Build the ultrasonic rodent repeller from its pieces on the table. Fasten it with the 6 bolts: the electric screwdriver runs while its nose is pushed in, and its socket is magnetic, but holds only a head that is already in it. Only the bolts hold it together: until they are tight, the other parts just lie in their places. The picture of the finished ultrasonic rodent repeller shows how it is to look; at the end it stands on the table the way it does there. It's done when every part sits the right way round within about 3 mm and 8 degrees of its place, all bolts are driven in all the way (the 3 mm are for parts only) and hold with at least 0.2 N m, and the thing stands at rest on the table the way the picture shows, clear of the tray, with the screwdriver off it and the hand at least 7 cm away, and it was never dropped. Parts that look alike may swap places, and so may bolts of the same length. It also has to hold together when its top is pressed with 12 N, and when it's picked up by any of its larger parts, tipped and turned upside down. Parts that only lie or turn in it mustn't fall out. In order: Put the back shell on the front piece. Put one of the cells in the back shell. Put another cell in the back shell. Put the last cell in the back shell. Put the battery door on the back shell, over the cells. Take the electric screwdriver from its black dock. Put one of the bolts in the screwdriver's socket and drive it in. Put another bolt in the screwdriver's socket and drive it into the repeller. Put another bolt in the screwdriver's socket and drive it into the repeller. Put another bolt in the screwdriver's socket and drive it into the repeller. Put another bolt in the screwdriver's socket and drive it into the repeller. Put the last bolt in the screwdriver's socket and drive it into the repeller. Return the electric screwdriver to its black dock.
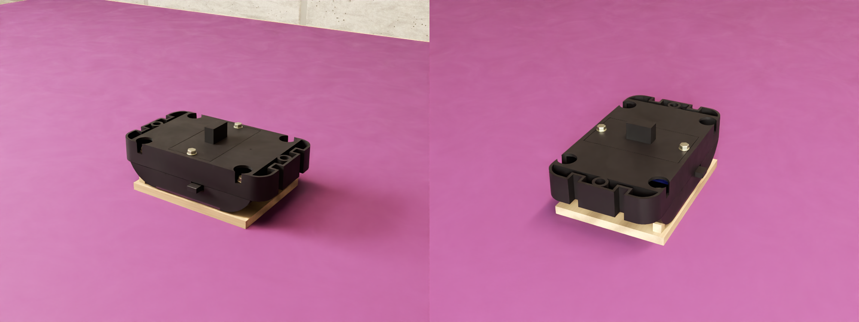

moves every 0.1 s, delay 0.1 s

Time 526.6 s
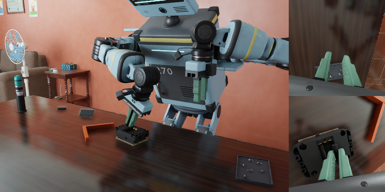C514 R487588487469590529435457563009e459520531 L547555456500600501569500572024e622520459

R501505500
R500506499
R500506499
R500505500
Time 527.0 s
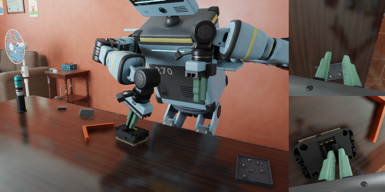C514 R487590487469590530435457563009e460521531 L547555456500600501569500572024e622520459

R500505500
R500504500
R500504500
R500503500
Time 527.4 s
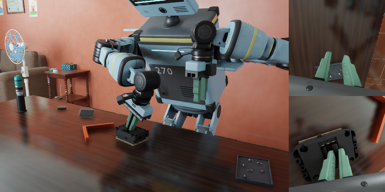C514 R487592487469590529435457563009e460522531 L547555456500600501569500572024e622520459

R500503500
R500503499
R500504499
hold
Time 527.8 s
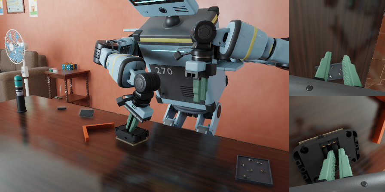C514 R487593487469590529435457563009e461523531 L547555456500600501569500572024e622520459

R500501500
R500500500
hold
hold
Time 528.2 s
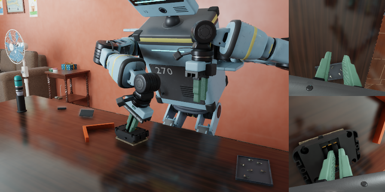C514 R487593487469590530435457563009e461523531 L547555456500600501569500572024e622520459

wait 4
R500500500500500500515
R500500500500500500505
hold
R501502500
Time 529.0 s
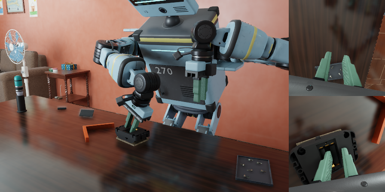C514 R487593487469590530435457563022e461523531 L547555456500600501569500572024e622520459

hold
hold
hold
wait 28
R501498499
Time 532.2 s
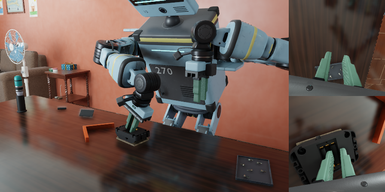C514 R487593487469590529435457563015e461523531 L547555456500600501569500572024e622520459

R504489496
R501478499499501500512
R488470513497503499500
R473470526496505499500
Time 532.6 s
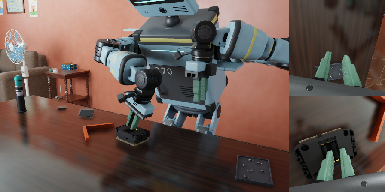C514 R488588486469591529435458563019e461520531 L547556456500600501569500572024e622520459

R464479534494507498500
R463491537494508498500
R462498538495509498500
R463500539496508498500
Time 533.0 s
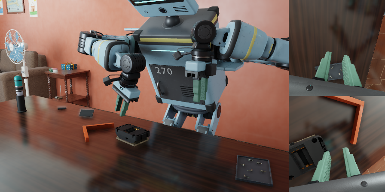C514 R475579499474593524441465572026e440513543 L547555456500600501569500572024e622520459

R462501539495507498500
R461501539495507498500
R462501539496508497500e465497553
R462501539496508498500
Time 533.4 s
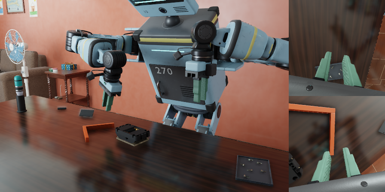C514 R459580516479596519448473581026e421512563 L547555456500600501569500572024e622520459

R461500538496507498500
R460501538496507498500
R461500538496507497500
R462500538496507497500
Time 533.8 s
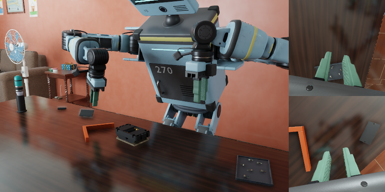C514 R442580533484598514457480588026e410512588 L547556456500600501569499572024e622520459

R462500537496507498500
R462500537496508498500
R462501538497508497500
R462502538497507497500
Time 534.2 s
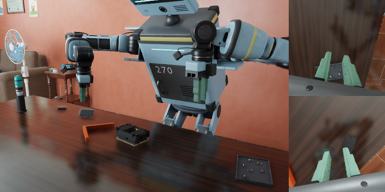C514 R426580549489599509466488593026e407515616 L547555456500600501569500572024e622520459

R462501538497507497500
R463500537496507498500
R462500538496508498500
R463503537497508497500
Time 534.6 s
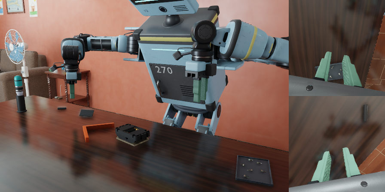C514 R410580566495600505476494597026e413518640 L547555456500600501569500572024e622520459

R464510536497507497500e516509531
R470517530498505498500
R481521520499503499500
R490520510
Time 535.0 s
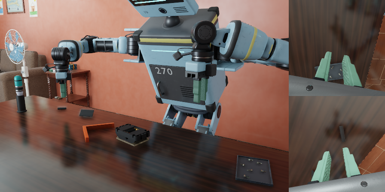C514 R396585581499600501486499599026e420521654 L547556456500600501569499572024e622521459

R495517505
R497511502
R499505500500500500500
hold
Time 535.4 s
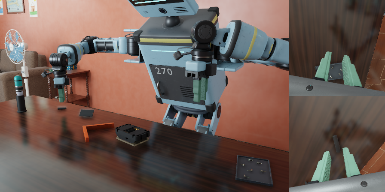C514 R393592584500600500487500599026e420522654 L547555456500600501569500572024e622520459

hold
hold
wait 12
R499504500
R498508500
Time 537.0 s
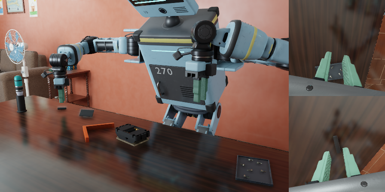C514 R393592584500600500487500599026e420522654 L547555456500600501569500572024e622520459

R498513500500501500500
R498517500
R498516500500501500500
R499513500
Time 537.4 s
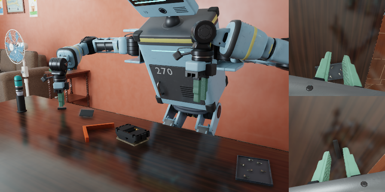C514 R392598584500600500488500599026e419522653 L547555456500600501569500572024e622520459

R499508500
R500505500
R500503500
R500502500
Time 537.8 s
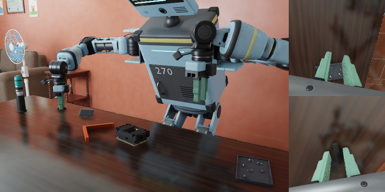C514 R391601584500600500488500599026e419522652 L547555456500600501569500572024e622520459

hold
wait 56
R500500500500500500474
hold
hold
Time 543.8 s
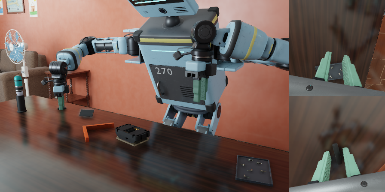C514 R391602584500600500488500599026e419522652 L547555456500600501569500572024e622520459

hold
hold
hold
R501494498500499500500
R504483495500498500500
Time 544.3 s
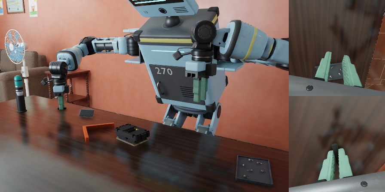C514 R391602584500600500488500599009e419522652 L547555456500600501569500572024e622520459

R510471490500496500500
R516462485500494500500
R522462478500493500500
R529473471501492500500
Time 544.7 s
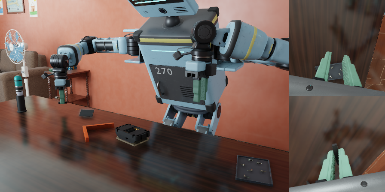C514 R395590580499600500483500598009e419521652 L547555456500600501569500572024e622520459

R535485466501491499500
R537494463500492499500
R538499462500493500500e485497464
R539500461500493500500
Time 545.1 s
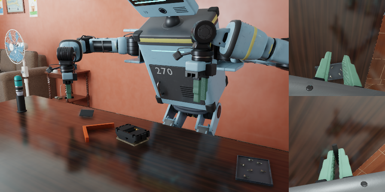C514 R409582566500600501471499596009e414521642 L547555456500600501569500572024e622520459

R539500461499493500500
R539501462500493499500e490497455
R537500464500493499500 Le500502500
R538501462500493500500e495497449
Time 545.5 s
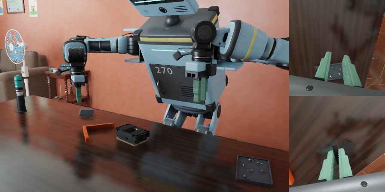C514 R425582549499600501461499592009e408520624 L547556456500600501569499572024e622520459

R538501463500493500500
R538497462499493500500
R539499464500493499500e506498448
R537499463499493500500
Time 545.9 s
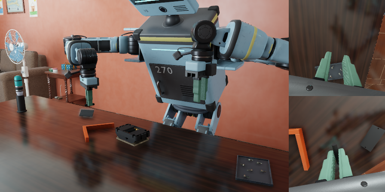C514 R441582533499600501452499587009e407519601 L547555456500600501569500572024e622520459

R536499463499493500500
R537501464500493500500
R538501464500493500500e520500451
R538502463499493500500
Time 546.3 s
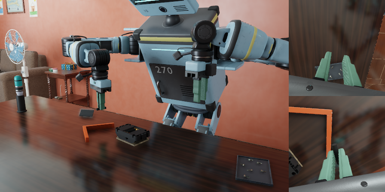C514 R457582517499600501443499582009e412519579 L547555456500600501569500572024e622520459

R537501463499493500500
R537499464500493499500
R537499464500493499500
R537500463499492500500e534499461
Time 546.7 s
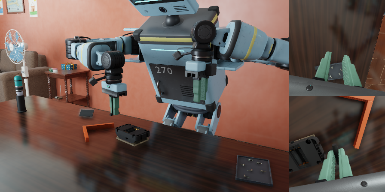C514 R473583501500600501434499575009e423520559 L547555456500600501569500572024e622520459

R533505467499493500500
R524510477
R514512486
R507512493
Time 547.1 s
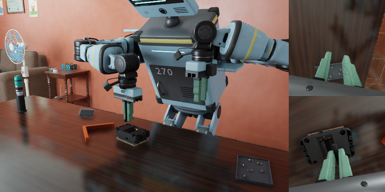C514 R487585487500600501428499569009e436521545 L547555456500600501569500572024e621521459

R503508496
hold
hold
hold
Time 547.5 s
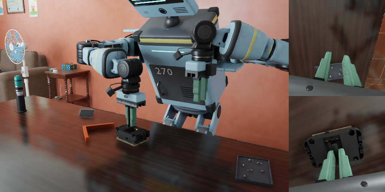C514 R489588485500600500428500570009e439523543 L547555456500600501569500572024e621521459

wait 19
R501501500
R502503498
R503504497
R502504497
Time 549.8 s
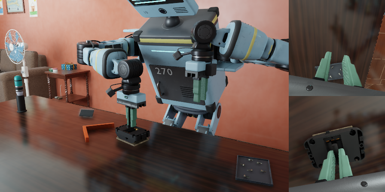C514 R489589485500600500428500570009e439524543 L547555456500600501569500572024e621521459

R501505499500499501500
R500506500
R500505500500500500500
R499504499
